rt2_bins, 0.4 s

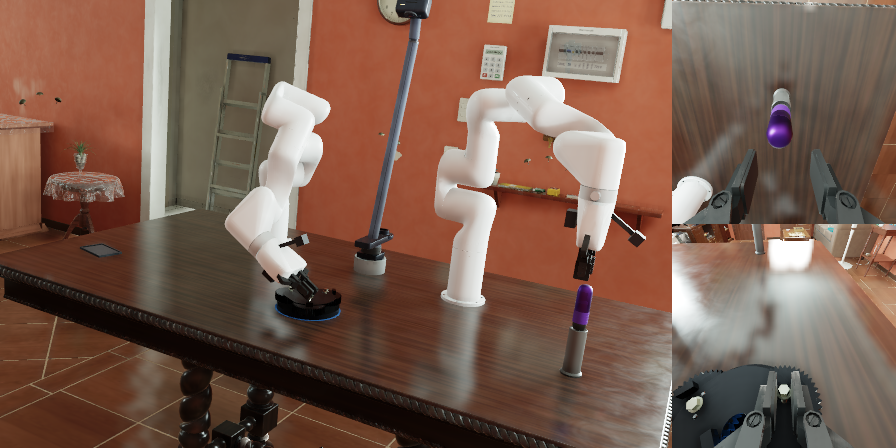R 470 43 72, 2 86 -51, 100 -3 -1, 14. L 384 682 252, 0 -1 -100, 100 3 0, 52. Camera 1949 877 649, -86 -45 -23, -48 88 9

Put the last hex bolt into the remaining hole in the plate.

0 128 129 126 137 129 128 255 128 128 128 128 128 128 107
